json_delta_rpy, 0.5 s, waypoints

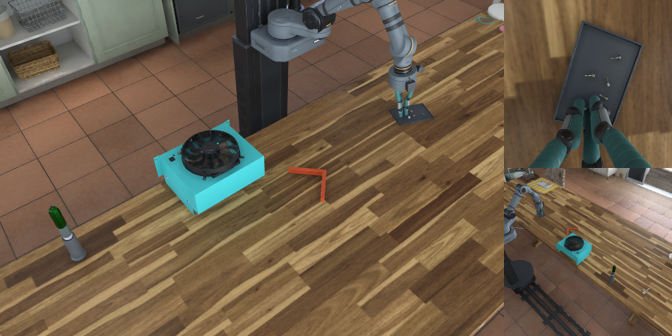R 632 132 18, 15 11 -98, 79 59 18, 10. Base. Camera 1416 -1169 1205, -56 40 -72, 61 79 -4

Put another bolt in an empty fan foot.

{"arm": {"position": {"x": 0.0, "y": 0.0, "z": -1.0}, "grip": 0.05}, "base": {"forward": 0.0, "left": -0.2, "turn_left": 0.0}}
